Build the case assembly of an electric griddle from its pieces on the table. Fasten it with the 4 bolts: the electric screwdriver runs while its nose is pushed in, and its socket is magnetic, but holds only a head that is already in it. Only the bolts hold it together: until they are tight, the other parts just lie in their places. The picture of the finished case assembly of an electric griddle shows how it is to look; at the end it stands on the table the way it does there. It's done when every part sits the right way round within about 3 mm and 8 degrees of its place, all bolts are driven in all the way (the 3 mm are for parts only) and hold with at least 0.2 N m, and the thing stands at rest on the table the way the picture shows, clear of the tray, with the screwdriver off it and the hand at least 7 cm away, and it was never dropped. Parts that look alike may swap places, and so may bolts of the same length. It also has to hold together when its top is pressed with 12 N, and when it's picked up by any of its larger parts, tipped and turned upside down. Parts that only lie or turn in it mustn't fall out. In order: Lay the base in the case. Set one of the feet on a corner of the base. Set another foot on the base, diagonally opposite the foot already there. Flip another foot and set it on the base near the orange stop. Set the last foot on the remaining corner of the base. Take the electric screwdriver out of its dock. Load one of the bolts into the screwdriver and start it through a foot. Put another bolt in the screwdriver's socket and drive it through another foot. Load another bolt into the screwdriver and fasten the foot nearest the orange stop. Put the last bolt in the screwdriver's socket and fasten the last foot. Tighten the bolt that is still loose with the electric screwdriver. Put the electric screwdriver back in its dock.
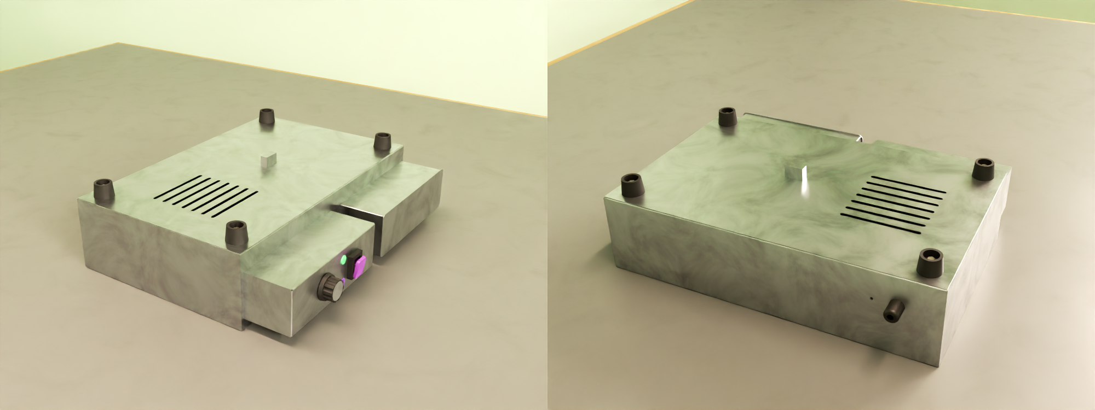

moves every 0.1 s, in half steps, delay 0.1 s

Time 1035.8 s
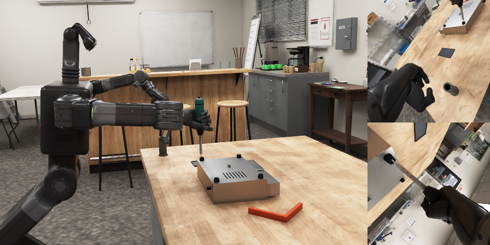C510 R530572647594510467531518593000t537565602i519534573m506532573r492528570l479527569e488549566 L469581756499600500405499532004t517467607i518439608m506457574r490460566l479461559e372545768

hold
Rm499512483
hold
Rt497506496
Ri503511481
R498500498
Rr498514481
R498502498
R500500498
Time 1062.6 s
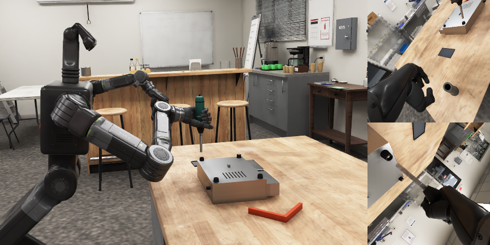C510 R530570647594510467531518593000t537565601i519534573m505533573r491528569l479528568e475589571 L469581756499600500405499532004t517467607i518439608m506457574r490460566l479461559e372545768

hold
Rr498515483
hold
Rr498515484
hold
Rt497506496
hold
hold
hold
hold
hold
Rr498515484
hold
Ri502511481r498516485
Rt497505497
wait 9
Rt497505498
hold
hold
hold
hold
hold
Ri503510480
hold
hold
Rt497506496
hold
hold
Rm501512482
hold
hold
Rt497505497r498516485
hold
Rm500512482
Rt497503498
Rt498501500
Rt498500500l498513478
hold
Rt498501500
hold
Rr498515483
hold
Ri502511481
hold
Rm499512482
Rr499514483
hold
hold
hold
Rr498514482
Rm500512483
Rl499513478
hold
hold
Ri503511482
hold
hold
Rl498513478
R502496498i502511482
R508496498500504502500
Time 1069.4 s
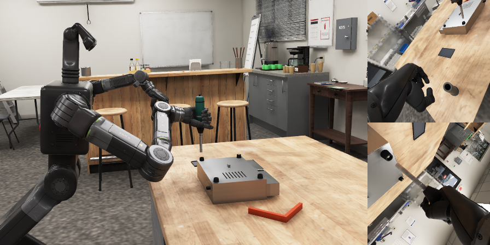C510 R531570647594510467531518593000t537564602i520534573m505532573r491528569l479527568e475589571 L469581756499600500405499532004t517467607i518439608m506457574r490460566l479461559e372545768

R520496500500508502500
R537496502502512502500
R559498506502516502500
R576496510502522502500m501512483
R588494512502526502500
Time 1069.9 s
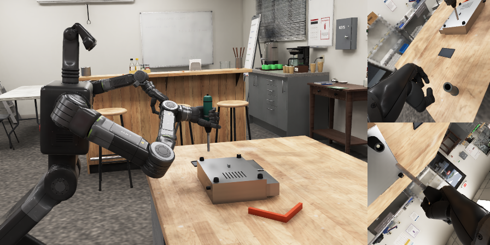C510 R544570649588510453545518588000t537564602i519534573m506532573r491528569l479527568e477587579 L469581755499600500405499532004t517467607i518439608m506457574r490460566l479461559e372545768

R592492511502528502500r499514482
R588494510502526502500
R577494508500522500500m500512483
R559496506502516500500
R537496502502510502500r498515483
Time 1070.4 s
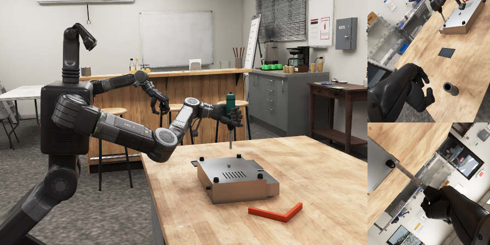C510 R562570651577510437561518578000t537564602i519534573m506533573r492527568l479527568e479578595 L469581756499600500405499532004t517467607i518439608m506457574r490460566l479461559e372545768

R518494500
R505494497
hold
Rr498515484
R498496498502500500500
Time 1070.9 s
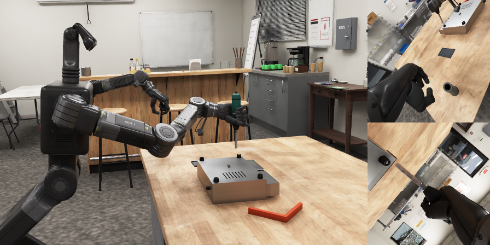C510 R565570651576511436562517577000t537564602i519534573m506533573r492527568l479527568e480576597 L469581755499600500405499532004t517467607i518439608m506457574r490460566l479461559e372545768

hold
hold
hold
Rm499512483
Rl499513478
Rr498516485
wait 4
Ri502511483m500512484l498513478
hold
hold
hold
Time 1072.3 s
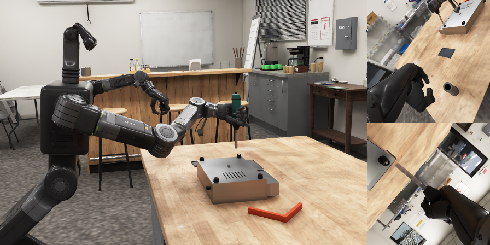C510 R565570651576510436562517577000t537564602i519534573m505533573r491528569l479528568e480576597 L469581756499600500405499532004t517467607i518439608m506457574r490460566l479461559e372545768

hold
Rm501512483
R499498496
R503502493
R503508487
R505514485m500512483
R503514485r498516485e502502489
R501512487
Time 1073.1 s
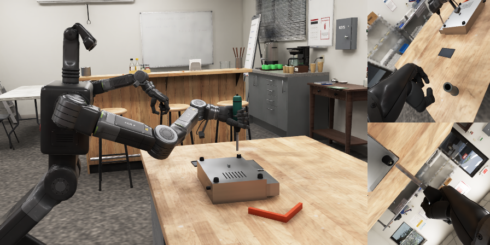C510 R566574648576510436562517576000t537564602i519534573m506533573r491528569l479528568e480578595 L469581755499600500405499532004t517467607i518439608m506457574r490460566l479461559e372545768

R500508492i503511482
R499506496
hold
hold
Ri502511482
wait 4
R497498497
R497500497
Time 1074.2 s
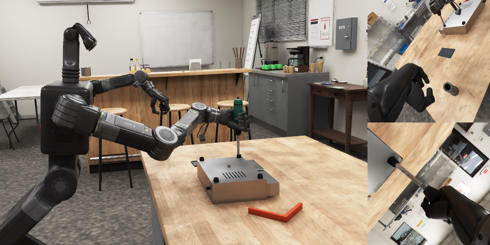C510 R567575648576510436562517577000t537564602i519534573m506533573r491528569l479528568e479578594 L469581756499600500405499532004t517467607i518439608m506457574r490460566l479461559e372545768

R497502497
R498500498
R498500498
R498496498m499512483r497515485
hold
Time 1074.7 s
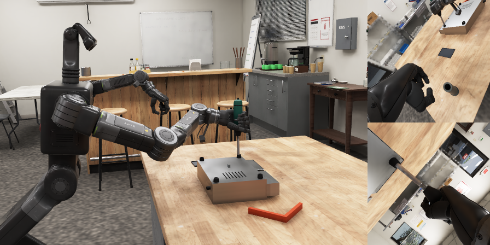C510 R566576648576511436562517577000t537564602i519534573m505533573r491528569l479528568e479579594 L469581755499600500405499532004t517467607i518439608m506457574r490460566l479461559e372545768

hold
Rl499513478
hold
Rm500512482
Rr498516485
hold
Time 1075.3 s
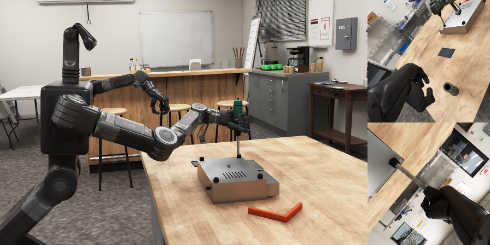C510 R567576648576511436562517577000t537564602i519534573m505533573r491528569l479528568e479579594 L469581755499600500405499532004t517467607i518439608m506457574r490460566l479461559e372545768

hold
R499502496m501512482
R499506496r498516485
R499510496l498513478
R499510496
hold
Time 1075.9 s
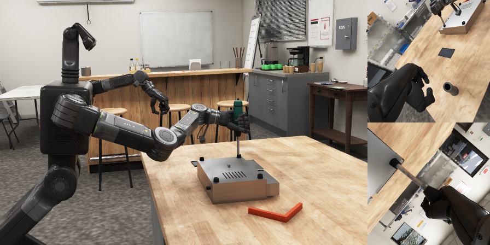C510 R567577648576511436562516577000t537564602i519534573m506533573r491528569l479527568e479579594 L469581755499600500405500532004t517467607i518439608m506457574r490460566l479461559e372545768

R501506496
R501506494i502511481r499516485
hold
hold
R499506494
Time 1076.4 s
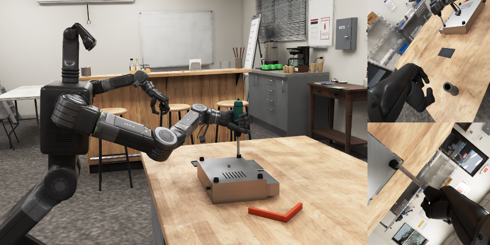C510 R567577648576512436562515577000t537564602i519534573m506533573r492528569l479527568e479579594 L469581756499600500405499532004t517467607i518439608m506457574r490460566l479461559e372545768

hold
R499508496
Ri503511481m500512482
hold
Rr498516485
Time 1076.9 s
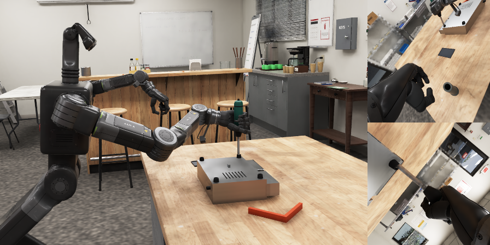C510 R567577648576512436562515577000t537564602i520534573m506533573r492528569l479527568e479579595 L469581755499600500405499532004t517467607i518439608m506457574r490460566l479461559e372545768

hold
hold
hold
R497508495
Rr497515485l499513478
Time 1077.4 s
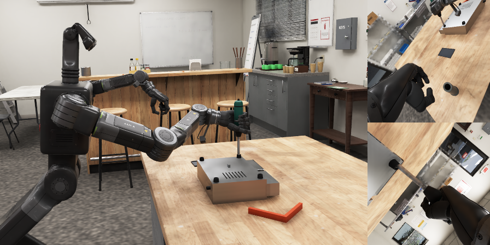C510 R567577648576512436562515577000t537564602i520534573m506533573r492528569l479527568e479579595 L469581756499600500405499532004t517467607i518439608m506457574r490460566l479461559e372545768

Ri502511481
hold
hold
hold
hold
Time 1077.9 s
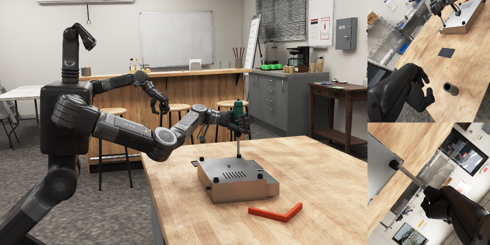C510 R567577648576512436562515577000t537564602i519534573m506533573r491528569l479528568e479579594 L469581756499600500405499532004t517467607i518439608m506457574r490460566l479461559e372545768

Rr498516485
hold
Rl498513478
hold
hold
